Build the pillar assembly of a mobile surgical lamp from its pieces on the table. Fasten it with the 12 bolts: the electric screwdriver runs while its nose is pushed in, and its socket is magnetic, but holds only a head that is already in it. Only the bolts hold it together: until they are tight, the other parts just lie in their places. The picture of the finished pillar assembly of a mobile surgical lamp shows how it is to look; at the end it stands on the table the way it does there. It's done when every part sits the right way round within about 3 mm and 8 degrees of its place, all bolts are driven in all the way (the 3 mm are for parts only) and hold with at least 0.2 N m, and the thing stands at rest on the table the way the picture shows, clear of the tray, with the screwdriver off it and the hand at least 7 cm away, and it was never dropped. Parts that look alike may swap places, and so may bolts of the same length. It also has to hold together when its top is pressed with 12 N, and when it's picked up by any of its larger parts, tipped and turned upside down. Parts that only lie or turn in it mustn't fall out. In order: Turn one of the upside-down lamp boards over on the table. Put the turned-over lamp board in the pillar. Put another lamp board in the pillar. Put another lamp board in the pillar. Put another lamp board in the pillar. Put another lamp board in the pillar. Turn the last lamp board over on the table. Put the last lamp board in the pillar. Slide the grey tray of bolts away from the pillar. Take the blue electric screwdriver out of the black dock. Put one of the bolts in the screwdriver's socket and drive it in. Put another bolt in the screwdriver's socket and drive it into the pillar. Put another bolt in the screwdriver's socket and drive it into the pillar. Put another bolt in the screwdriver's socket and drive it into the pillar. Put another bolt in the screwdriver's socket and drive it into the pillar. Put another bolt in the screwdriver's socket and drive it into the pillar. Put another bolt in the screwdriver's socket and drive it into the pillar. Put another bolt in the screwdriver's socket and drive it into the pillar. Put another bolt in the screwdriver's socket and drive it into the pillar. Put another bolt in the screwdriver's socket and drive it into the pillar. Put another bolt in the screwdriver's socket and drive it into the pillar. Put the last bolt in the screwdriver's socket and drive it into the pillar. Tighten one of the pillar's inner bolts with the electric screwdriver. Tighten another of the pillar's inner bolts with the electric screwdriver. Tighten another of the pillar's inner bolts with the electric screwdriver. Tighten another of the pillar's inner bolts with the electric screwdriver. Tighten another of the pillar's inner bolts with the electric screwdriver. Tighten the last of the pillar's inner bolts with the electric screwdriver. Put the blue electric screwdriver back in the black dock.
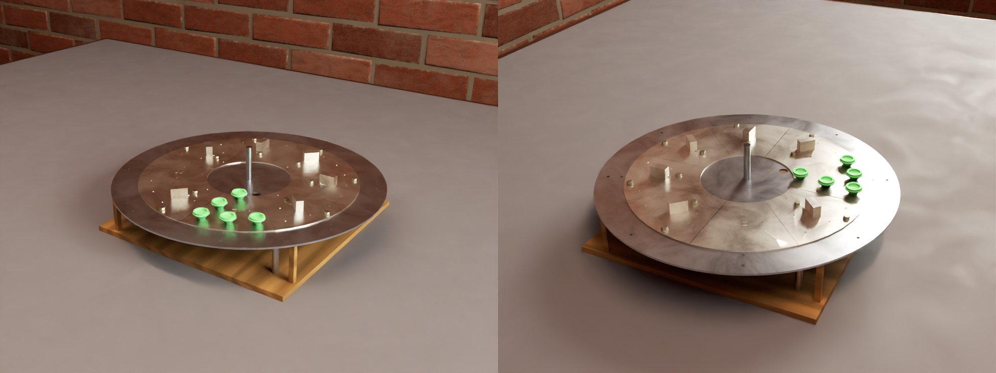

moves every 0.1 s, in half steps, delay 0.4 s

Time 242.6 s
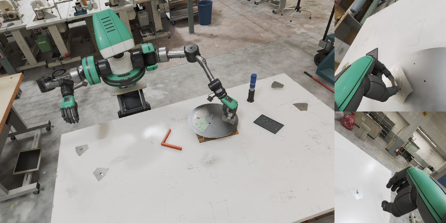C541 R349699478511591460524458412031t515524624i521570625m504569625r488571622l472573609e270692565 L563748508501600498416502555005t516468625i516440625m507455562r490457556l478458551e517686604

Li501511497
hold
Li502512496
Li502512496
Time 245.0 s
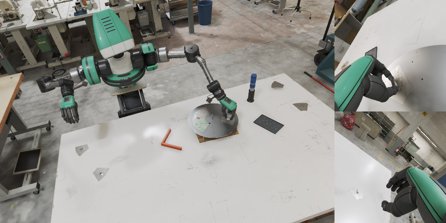C541 R349699478511591460524458412031t515524624i521570625m504569625r488571622l472573609e270692565 L562749508501600498416502554005t516468624i516440625m507455562r490457556l478458551e517686604

hold
hold
Le504534507
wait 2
Lt500489497
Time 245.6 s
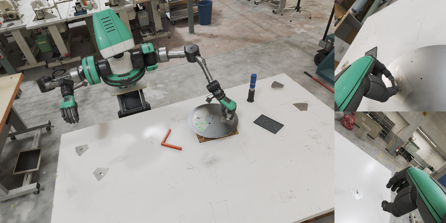C541 R349699478511591460524458412031t515524624i521570625m504569625r488571622l472573609e270692565 L562749509501600498416502554005t516468624i516440625m507455562r490457556l478458551e517686605

hold
hold
hold
hold
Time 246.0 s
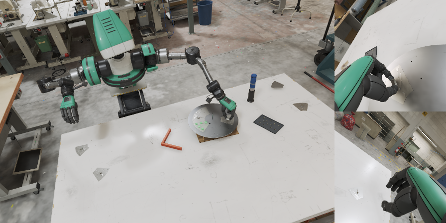C541 R349699478511591460524458412031t515524624i521570625m504569625r488571622l472573609e270692565 L562749508501600498416502554003t516466624i516441625m507455562r490457556l478458551e518690605

hold
hold
hold
hold
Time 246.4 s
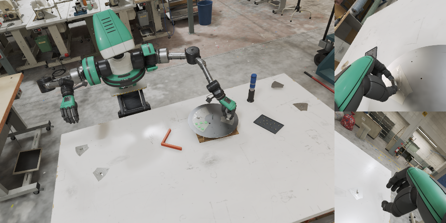C541 R349699478511591460524458412031t515524624i521570625m504569625r488571622l472573609e270692565 L562749509501600498416502554003t515466624i516441625m507455562r490457556l478458551e518690605

hold
Lt502489497
Li501510497
hold
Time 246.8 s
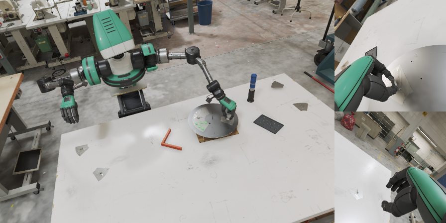C541 R349699478511591460524458412031t515524624i521570625m504569625r488571622l472573609e270692565 L562749509501600498416502554003t515466624i516441625m507455562r490457556l478458551e518690605

L500500500500498500500
L498500501t501490497
L497498500500498500500
L497498500500496500500
L494500499
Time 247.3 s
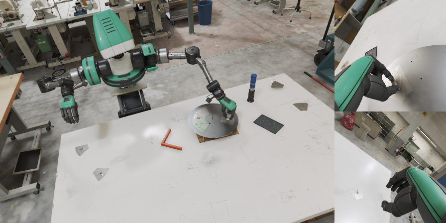C541 R349699478511591460524458412031t515524624i521570625m504569625r488571622l472573609e270692565 L562749509501600498416502554003t516466624i516441625m507455562r490457556l478458551e518690605

L496500501
L497498503i502511496
L498498501
hold
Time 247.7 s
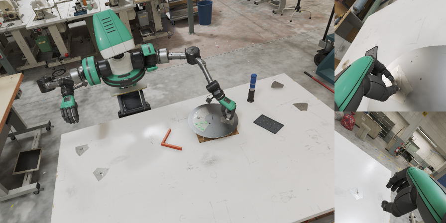C541 R349699478511591460524458412031t515524624i521570625m504569625r488571622l472573609e270692565 L561749509501600498415502552003t516466624i516441625m507455562r490457556l478458551e518690605

hold
hold
hold
hold
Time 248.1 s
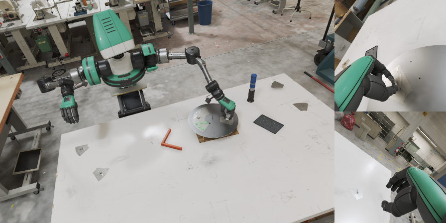C541 R349699478511591460524458412031t515524624i521570625m504569625r488571622l472573609e270692565 L561749509501600498415502552003t516466624i516441625m507455562r490457556l478458551e518690605

Le498532504
Lt500490497
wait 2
L499498498
hold
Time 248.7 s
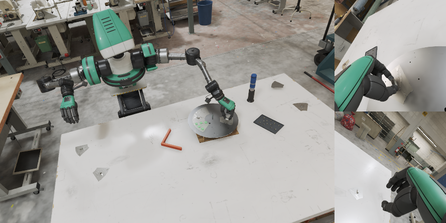C541 R349699478511591460524458412031t515524624i521570625m504569625r488571622l472573609e270692565 L560748508501600498415502552003t516466624i516441625m507455562r490457556l478458551e518692605

hold
Lt501489497
hold
hold
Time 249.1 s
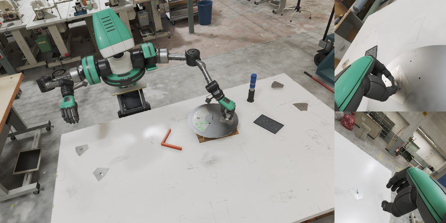C541 R349699478511591460524459412031t515524624i521570625m504569625r488571622l472573609e270691565 L561749509501600498415502552003t515466624i516441625m507455562r490457556l478458551e517694606

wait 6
Lt501493498i501507498
Lt500498500i500502500
Lt500501500i500499500
Lt500501500i500499500
Lt500502500i500498500
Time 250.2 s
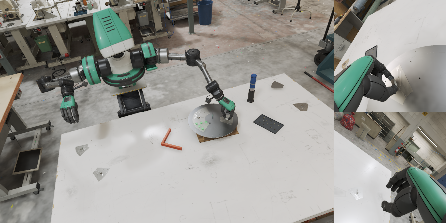C541 R349699478511591460524458412031t515524624i521570625m504569625r488571622l472573609e270691565 L561749509501600498415502552003t515466624i516441625m507455562r490457556l478458551e517694606

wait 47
Lt500502500i500499500
hold
hold
hold
hold
hold
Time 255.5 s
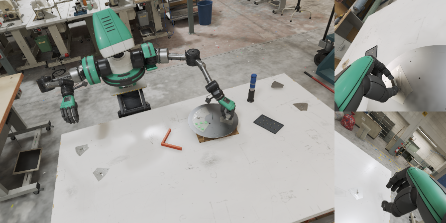C541 R349699478511591460524458412031t515524624i521570625m504569625r488571622l472573609e270691565 L561749509501600498415502552009t515470625i516437626m507455562r490457556l478458551e517694606

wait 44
L500498500t501502500i500498500m500500501r500501501l500500501
L500496500t500502500m500501505r500502505l500502504
L499494498t500502500i500498500m500502507r500502506
L498490501t500503500i500496500m500501507r500502506l500501505
L498486501m499500506r500501505l500501505
L501480502t500503500i499496500m499500504
L501476502r500500502
L501474502m500500502
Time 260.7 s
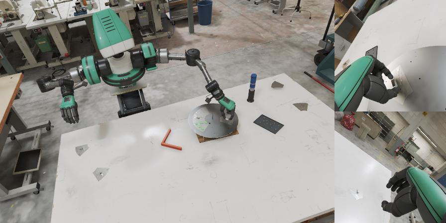C541 R349699478511591460524458412031t515524624i521570625m504569625r488571622l472573609e270691565 L560748509501600498415502552013t515473625i516434626m507457569r490459562l478460555e517694606

L500476500r500500501l500500501
L500484500
hold
hold
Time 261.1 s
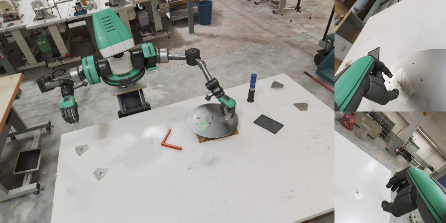C541 R349699478511591460524458412031t515524624i521570625m504569625r488571622l472573609e270691565 L561743509501600498415502552017t515476625i515430626m506457573r490460565l478461559e518693606

hold
hold
hold
hold
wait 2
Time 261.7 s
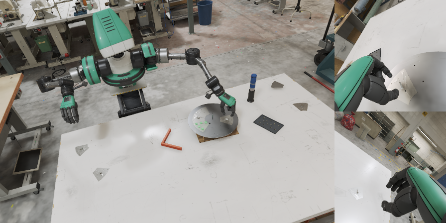C541 R349699478511591460524458412031t515524624i521570625m504569625r488571622l472573609e270691565 L561742509501600498415502552018t515476625i515430626m506457574r490460566l478461560e518692606

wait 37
Rt500497501i500505501m500497498r500499500
Rt500487502i498516502m500485488r500490495l501495499
Rt500475501i496527501m501478472r501476479l505478490
Rt500470498i495528497m502480458r502472459l507467472
Rt500478496i496518496r502484455l504475457
Rm501497484r501495473l501491464
Rm500499494l500500484
Rm500500495r500500498l500501495
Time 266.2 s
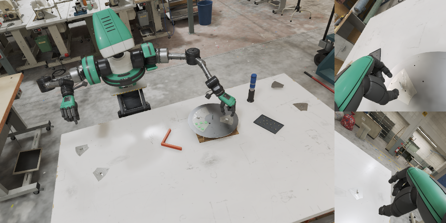C541 R349699478511591460524458412052t515504627i518594627m505549603r488550606l476556603e270691565 L561742509501600498415502552018t515476625i515430626m506457574r490460566l478461560e518692606

Rr500501496l501500498
hold
Rr500500498l500500499
hold
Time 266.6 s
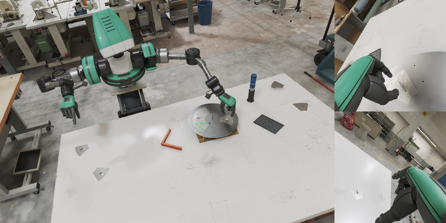C541 R349699478511591460524458412071t515488623i515605624m506543577r490540570l478539562e270691565 L561742509501600498415502552018t515476625i515430626m506457574r490460566l478461560e518692606

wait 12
Rt500504501i500499500
R507510489503496500500t500512502i500494502 L484490503499504498500
R513524471507492502500t500517501i500489501e506388508 L464476507496512495500
R520536455512490505500t500514500i500489500e529352494 L444460510494518492500
R531548443516484507500t500511500i500491499 L428450513490524490500
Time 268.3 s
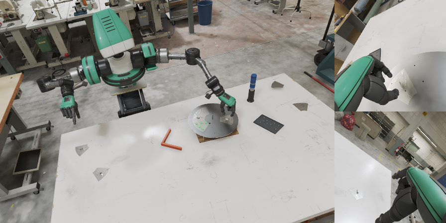C541 R349699478511591460524458412071t515488623i515605624m506543574r490540567l478539560e270691565 L561742509501600498415502552018t515476625i515430626m506457574r490460566l478461560e518692606

R540562433518480506500t500512500i500490500 L416448512490528490500
R543562426518480506500t500515500i500488500 L411440511490528488500
R538566427519480507500t500513500i500488500 L409440516490530488500
R536568431518480506500i500488500 L409440518490530490500
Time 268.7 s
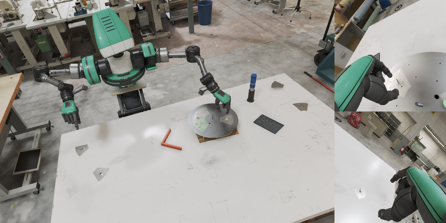C541 R352707470510595469532468411045t515507624i515590625m506543574r490540567l478539560e276665563 L549734511506600492422510562018t515476625i515430626m506457574r490460566l478461560e519692615

R536574434516482507500t501503499i501494499r500500499l501500499 L410438517488530492500
R536580437515482509500t502518495i502480495m500500497r500500497l501501498 L407438517488530492500
R534586441512484508500t503532488i504468488l501500497 L406438515486530493500
R528590443511486507500t504535485i505467485m500500497r500500497l501500497 L406440515486530493500
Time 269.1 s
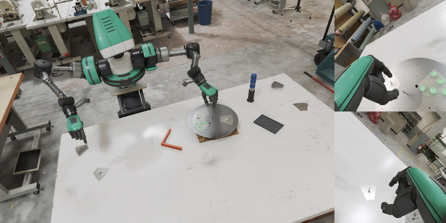C541 R360719457508598483545481413024t515522624i515577625m506543574r490540567l478539560e289656550 L533723513512598483436521574018t515476625i515430626m506457574r490460566l478461560e519691623

R525586448509488505500t498484505i498515505m500500502r500500502l500500502 L412444516486530493500
R521578457507490505500r500500502l500500502 L418446514488528495500
R515564472504494502500i498516505r500500502 L432456512492522496500
R509550485l500500501 L451466510493516498500
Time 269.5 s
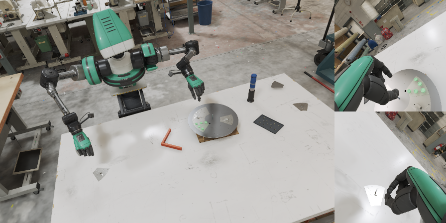C541 R368739443502600496558496418000t517543618i517552619m506543571r490540564l479539557e306667530 L511708516514594469458534584018t515476625i515430626m506457574r490460566l478461560e518689632

R503532495 L471480506496510498500
hold
R500502500498500501500 L497498500
hold
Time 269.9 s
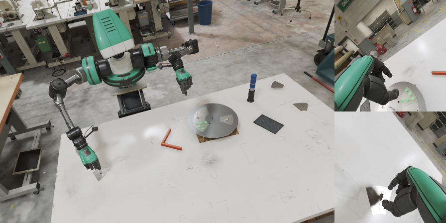C541 R371752436500600501562501421016t515525624i515569625m506543574r490540566l479539559e314677524 L497700518512591461472541587018t515476625i515430626m506457574r490460566l478461560e517689634

hold
hold
hold
hold
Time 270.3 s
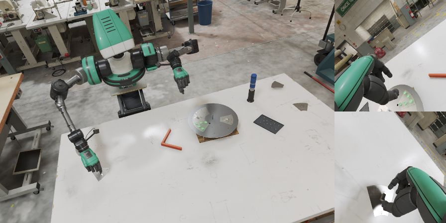C541 R371755436500600500562500421017t515524624i515570625m506543574r490540566l479539560e316679523 L495698519512591460475542587018t515476625i515430626m506457574r490460566l478461560e517688635

R500498500
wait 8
R498504501
R497518497
R496532495
R497534497
R499526498
R500512500
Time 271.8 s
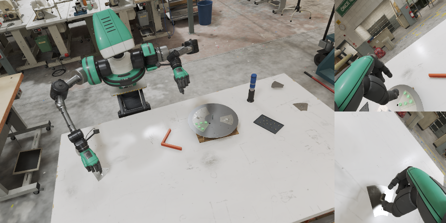C541 R371756436500600500562500421017t515524624i515570625m506543574r490540566l479539560e316680522 L495698518511591460475542587018t515476625i515430626m506457574r490460566l478461560e517688634

hold
hold
hold
hold
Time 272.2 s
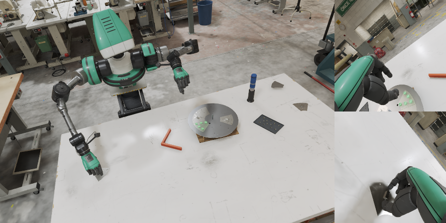C541 R371762435500600500562500421017t515524624i515570625m506543574r490540566l479539560e317683522 L495698518511591460475542587018t515476625i515430626m506457574r490460566l478461560e517688634

Rt501503500i500498500
Rt501506500i500496500
R500502500t500505500
Rt500505500i500495500
Rt500504500i500495500
Rt500504500i500495500
Rt500499500i500494500
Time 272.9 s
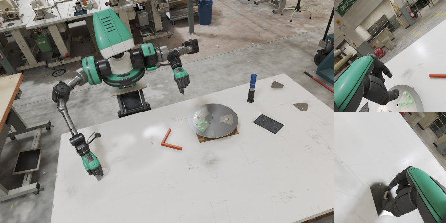C541 R371762435500600500562500421014t515527624i515569625m506543574r490540566l479539560e317684522 L495698519511591460475542587018t515476625i515430626m506457574r490460566l478461560e517688634

Ri501494500
Ri501494500
Ri501493500
Rt500504499i500495498
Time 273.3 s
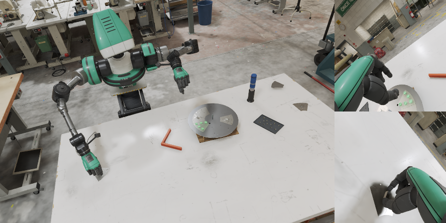C541 R371762435500600500562500421008t515530625i515564626m506543574r490540566l479539560e317684522 L495698519511591460475542587018t515476625i515430626m506457574r490460566l478461560e517688634

Rt500509498i501492497m500500499r500500499l500500499
Rt501513496i502489495m500500497r500500497l501500497
Ri502488496
Rt501512497m500500497r500500497l501501497
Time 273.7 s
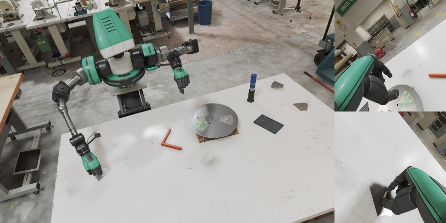C541 R371762435500600500561500421007t515529625i516559627m506543574r490540566l479539560e317684522 L495698519511591460475542587018t515476625i515430626m506457574r490460566l478461560e517688634

Rm500500497r500500497
Rm500500497r500500497l500500498
Rm500500497r500500497l500500498
Rm500500497l500500498
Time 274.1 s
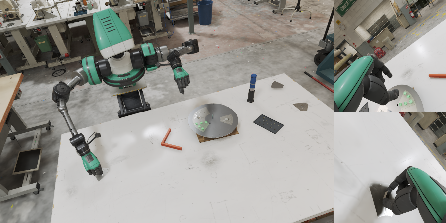C541 R371762435500600500562500421005t515531624i516559626m506543571r490540563l479539557e317684522 L495698519511591460475542587018t515476625i515430626m506457574r490460566l478461560e517688634

Rm500500497r500501497l500501498
Rm500500497l500501498
hold
Rm500501498r500501499l500501499
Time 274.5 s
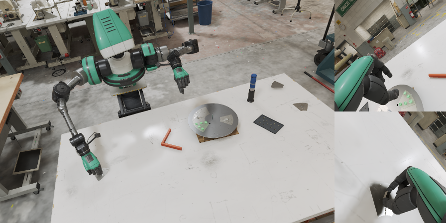C541 R371762435500600500562500421005t515531624i516559626m506544568r490540560l479540554e317684522 L495698519511591460475542587018t515476625i515430626m506457574r490460566l478461560e517688634

Rl500501499
Rr499501499
Rr499501499
R498500501r500502499
R500482500
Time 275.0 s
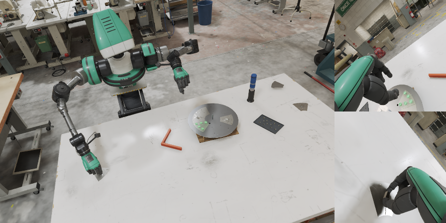C541 R371762435500600500562500421006t515531624i516559626m506545563r490542556l478542551e317684522 L495698519511591460475542587018t515476625i515430626m506457574r490460566l478461560e517688634

R501456502r500501500
R508426509499502498500
R513408523500506500500
R518400534500512500500
R520400540500514500500
R523402546503518500500e484438531
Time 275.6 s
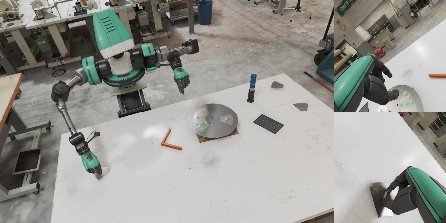C541 R371758435500600500562500421006t515531624i516559626m506545563r490543556l478542551e316681522 L495698518511591460475542587018t515476625i515430626m506457574r490460566l478461560e517688634

R528402552503522500500e480454529
R530406558501526502500e478468526
R530408561500528500500e484470524
R529416564502528499500
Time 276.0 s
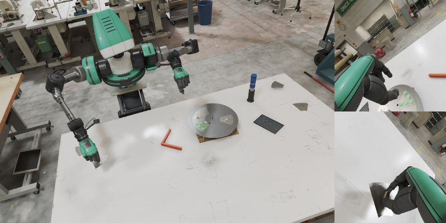C541 R375735443500600499554499416006t515531624i516559626m506545563r490543556l478542551e312663529 L495698519511591460475542587018t515476625i515430626m506457574r490460566l478461560e518689634

R528424562503526500500e502462522
R525440552501520502500e502478512
R518458540501514502500
R509478524503508500500
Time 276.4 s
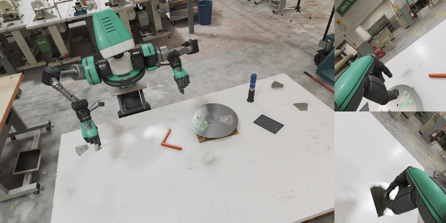C541 R380718453500600499539499408006t515531624i516559626m506545563r490543556l478542551e308658533 L495698518511591460475542587018t515476625i515430626m506457574r490460566l478461560e518689634

hold
hold
R500500500500500500500
hold
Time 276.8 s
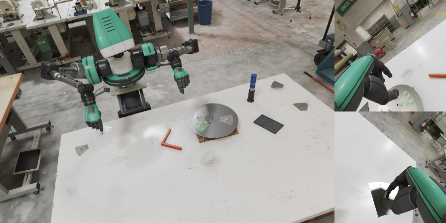C541 R385705465500600500525500403006t515531624i516559626m506545563r490543556l478542551e308652537 L495698519511591460475542587018t515476625i515430626m506457574r490460566l478461560e517688635

hold
Rt501512497
B500502500
B500507500
